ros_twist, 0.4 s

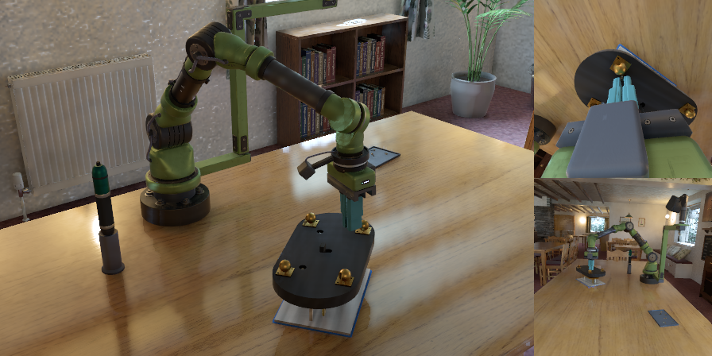R 481 139 129, 0 8 -100, 99 -16 -1, 6. Camera 1268 -612 718, -74 52 -42, 58 81 -2

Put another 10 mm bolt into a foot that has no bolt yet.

twist: {linear: {x: 0.000, y: 0.002, z: -0.007}, angular: {x: 0.00, y: 0.00, z: 0.00}}
gripper: {position: 0.000}
